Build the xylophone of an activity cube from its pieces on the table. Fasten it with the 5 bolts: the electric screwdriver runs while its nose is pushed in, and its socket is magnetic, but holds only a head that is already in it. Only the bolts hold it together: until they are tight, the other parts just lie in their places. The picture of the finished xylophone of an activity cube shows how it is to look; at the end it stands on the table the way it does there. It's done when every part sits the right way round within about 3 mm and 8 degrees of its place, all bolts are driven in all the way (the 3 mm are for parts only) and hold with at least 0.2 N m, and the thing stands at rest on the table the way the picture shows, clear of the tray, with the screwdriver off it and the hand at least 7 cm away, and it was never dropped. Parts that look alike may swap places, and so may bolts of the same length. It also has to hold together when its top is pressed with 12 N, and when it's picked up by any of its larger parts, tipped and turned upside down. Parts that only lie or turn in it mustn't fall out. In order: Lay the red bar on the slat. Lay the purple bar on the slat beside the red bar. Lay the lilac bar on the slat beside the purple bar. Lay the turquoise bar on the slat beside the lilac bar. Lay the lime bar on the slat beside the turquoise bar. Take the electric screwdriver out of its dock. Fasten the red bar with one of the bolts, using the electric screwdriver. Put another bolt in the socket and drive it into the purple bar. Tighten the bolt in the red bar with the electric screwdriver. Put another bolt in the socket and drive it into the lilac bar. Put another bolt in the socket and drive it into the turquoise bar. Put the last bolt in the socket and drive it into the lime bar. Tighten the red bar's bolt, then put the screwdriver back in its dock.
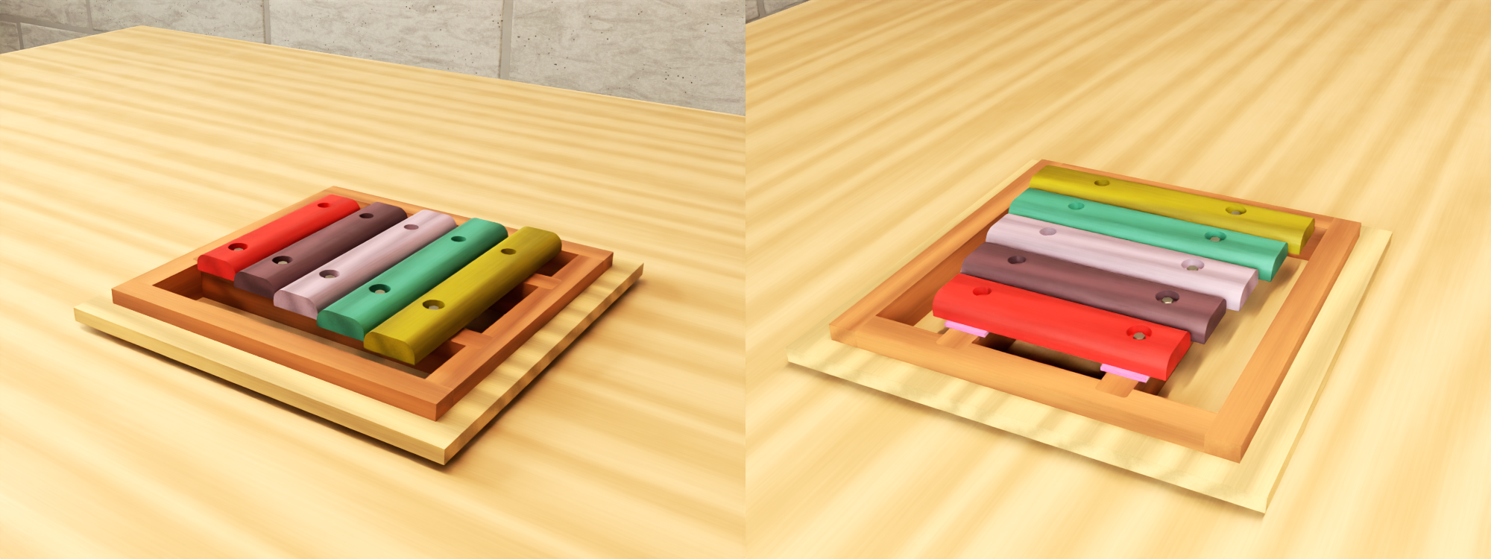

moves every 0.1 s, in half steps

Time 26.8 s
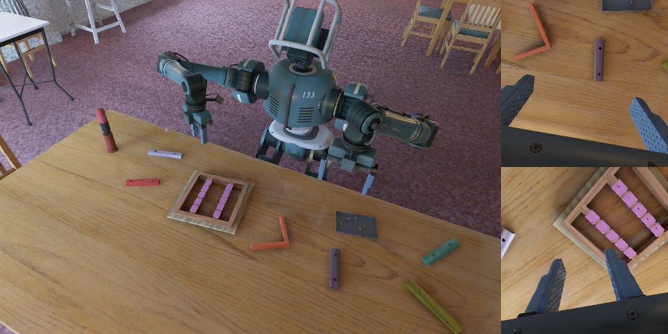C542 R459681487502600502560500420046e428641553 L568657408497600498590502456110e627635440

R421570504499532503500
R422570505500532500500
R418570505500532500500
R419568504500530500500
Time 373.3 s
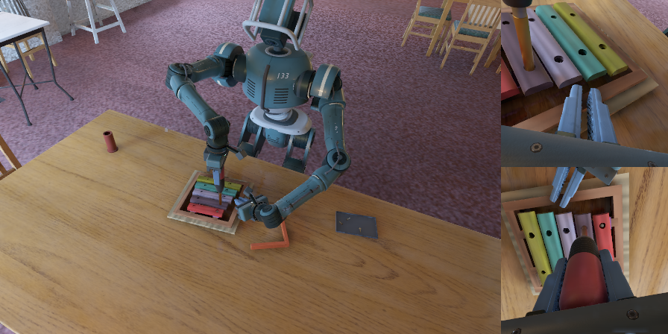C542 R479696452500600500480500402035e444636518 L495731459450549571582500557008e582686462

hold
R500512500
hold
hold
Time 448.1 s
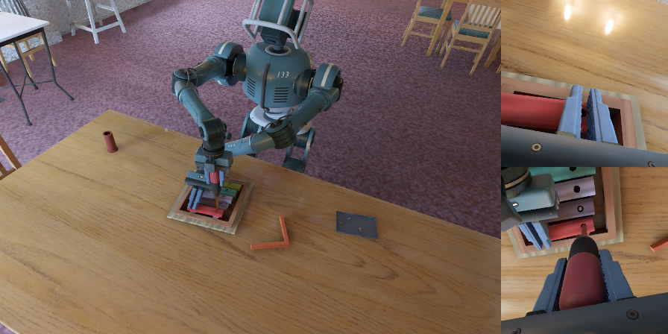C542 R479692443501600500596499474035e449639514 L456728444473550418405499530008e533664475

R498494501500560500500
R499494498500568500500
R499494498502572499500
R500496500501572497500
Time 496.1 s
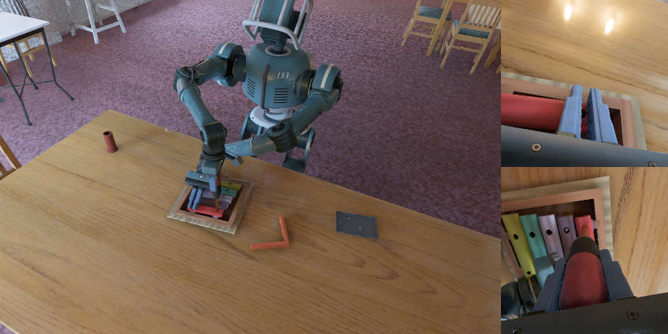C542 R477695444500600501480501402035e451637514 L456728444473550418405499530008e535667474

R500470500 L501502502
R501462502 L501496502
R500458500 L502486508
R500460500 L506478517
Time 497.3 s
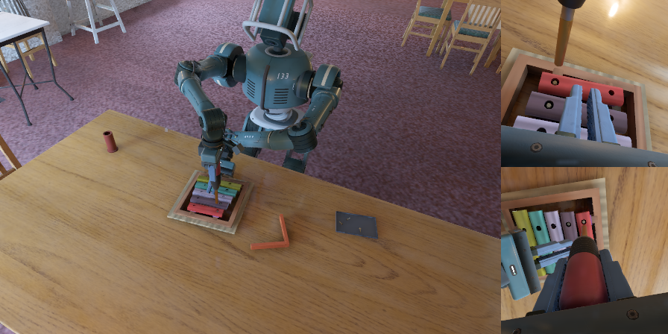C542 R477683444500600500480500402035e453632514 L475718454472562427404489527008e549659463

L597500496536492509500
L603504491538492510500
L606510489538490510500
L608510488540490509500
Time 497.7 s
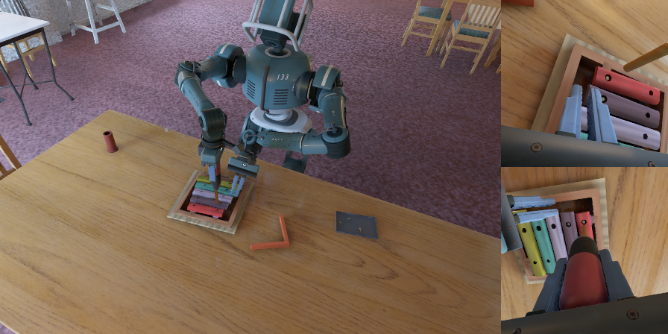C542 R477683443500600500480500402035e453633514 L497719452471578445404476516008e575657455

L606508488541488506500
L606506485540488504500e634486513
L607506482539488503500
L611508480539486503500
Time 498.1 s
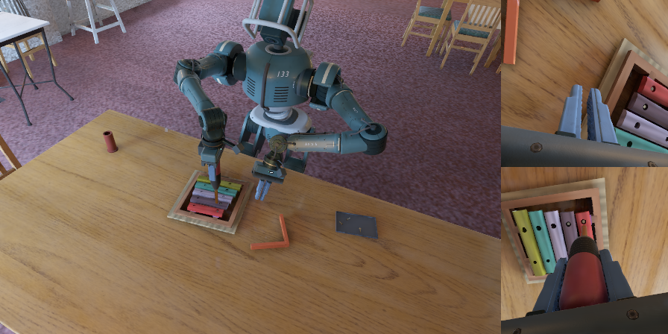C542 R477683443500600500480500402035e452631514 L517720450471589464405470502008e604655458

L610510483539486503500
L606506483538486501500
L605506486539484498500
L605504486540484496500
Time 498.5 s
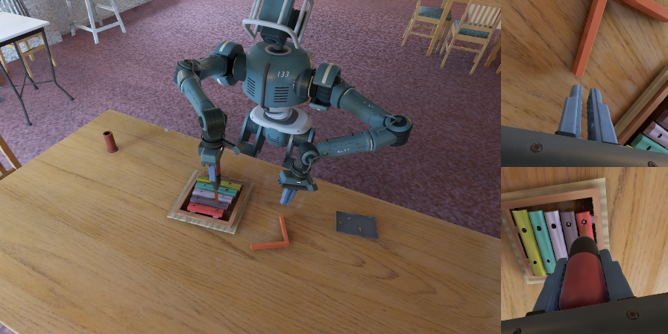C542 R477683444500600501480500402035e452631514 L540722446473595488406471483008e626654468

L606504488538486495500
L606504489538484495500
L607506491538484492500
L606506488538486490500
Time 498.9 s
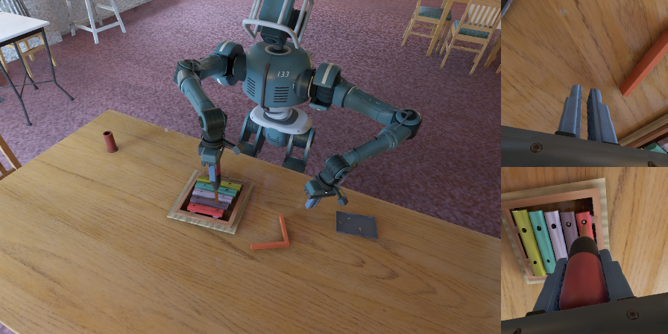C542 R477683444500600500480500402035e452631514 L565723444477596515408484464008e637654477

L603508487538486490500
L597510488533486490500
L587512490524490490500
L572512491514494493500
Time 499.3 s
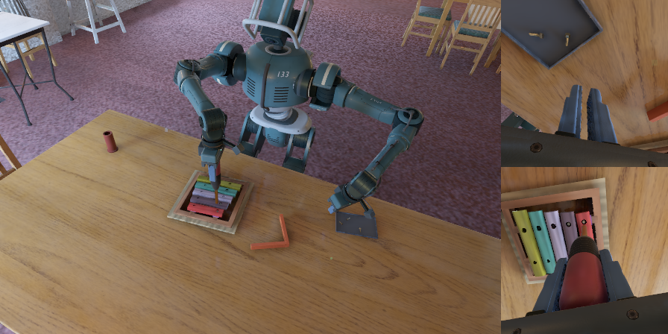C542 R477683444500600500480500402035e452631514 L585725441481592533411498454008e641654480

L555516493509498496500
L539518494
L523520497
L510522497499498498500
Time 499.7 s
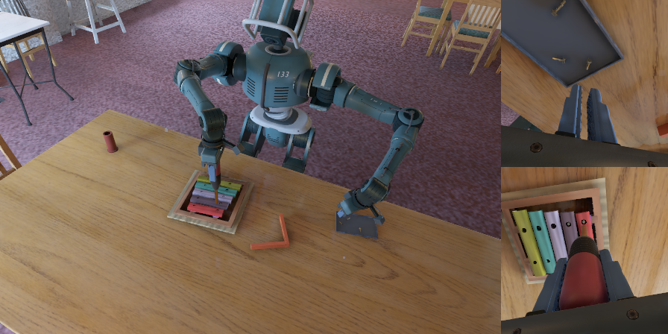C542 R477683444500600501480500402035e452631514 L592729441482592536412501453008e641655481

L502520499
L500510500
hold
hold
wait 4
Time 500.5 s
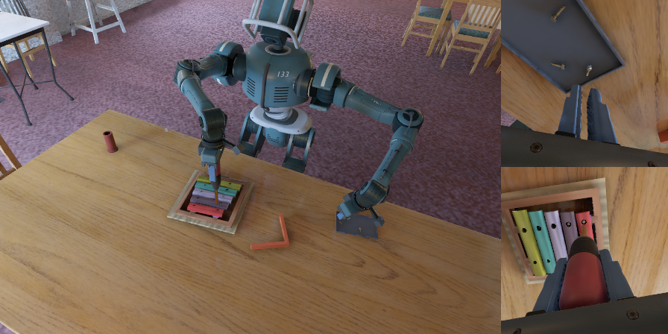C542 R477683444500600501480500402035e452631514 L593731440482592536412501453008e641655481

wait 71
L500502500
L500508500
L498514501
L498522501
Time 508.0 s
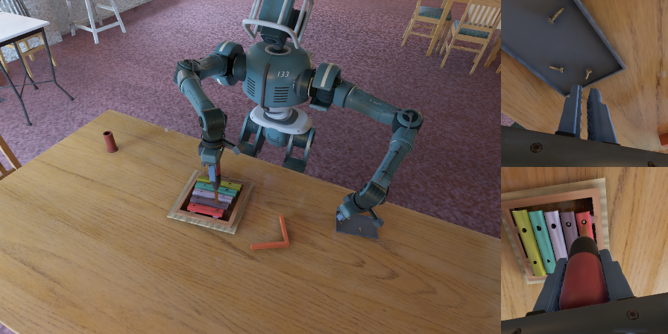C542 R477683444500600501480500402035e452631514 L592733440482592536412501453008e641656481

L498526501
L500520500
L501512502
L501508502
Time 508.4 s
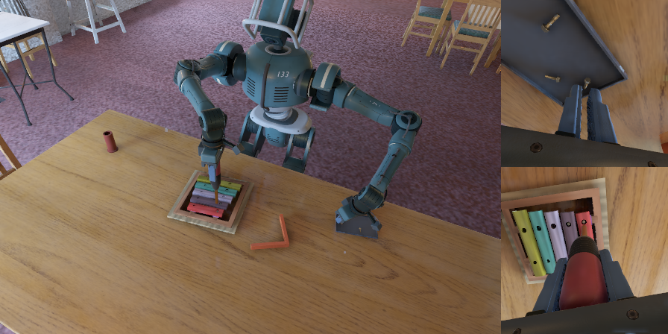C542 R477683444500600501480500402035e452631514 L592737441482592536412501453008e640657480

L500506500
hold
L500502500
L500502500500500500503
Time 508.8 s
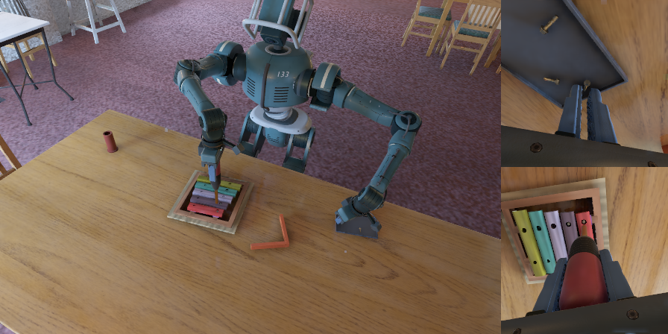C542 R477683444500600501480500402035e452631514 L592738440482592536412501453008e640657480

L500500500500500500503
L500500500500500500496
hold
L500500500
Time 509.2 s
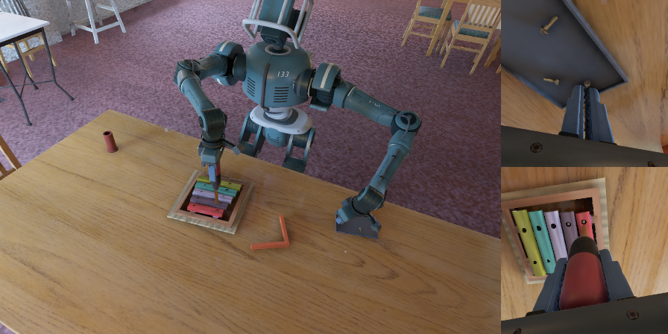C542 R477683444500600501480500402035e452631514 L592738440482592536412501453004e640657480

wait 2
L504500498
L507500496
L509500496
L511500495
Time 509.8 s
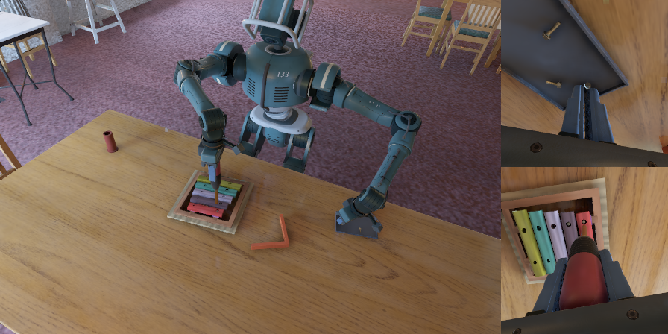C542 R477683444500600501480500402035e452631514 L593738440482592536412501453004e640657480

L511498495
L511498495497500499504
L504502500487500493500
L500506504476500487500
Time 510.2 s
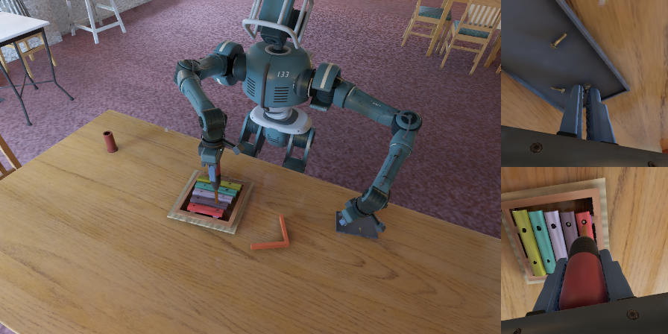C542 R477683444500600501480500402035e452631514 L595738439483592534412501453006e641657481

L498506505470500486500
L501504502470500484500
L502504499470500484500
L501504497470500486500
